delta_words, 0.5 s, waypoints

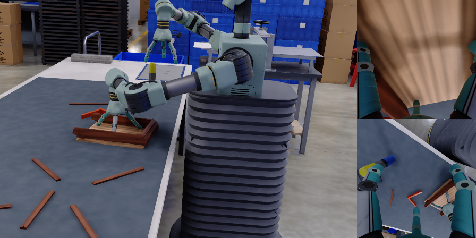R -62 383 1974, 0 100 0, -8 0 -100, 142, tips 0 -82 147, 71 41 147, -71 41 147. L -230 648 1644, 2 100 0, -2 0 -100, 142, tips 0 105 130, 89 -53 135, -95 -55 129. Base. Camera 652, 2 33 94, 100 -5 0

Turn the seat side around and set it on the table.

R away 1 tipaway 0 L right 1 up 24 cw 3 tipleft 1t500521478i510483476m500500499
